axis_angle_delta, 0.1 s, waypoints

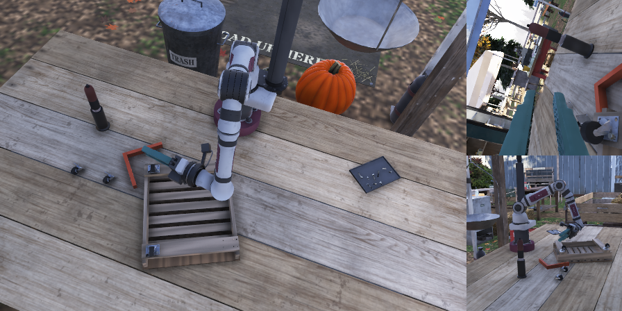R 336 -163 147, -18 -98 -10, -26 14 -95, 21. Camera 806 200 986, -54 -13 -83, -33 94 7

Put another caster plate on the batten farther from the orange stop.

position: 0.3 -1.5 0.0; rotation: -0.10 -0.85 -0.51 23.8
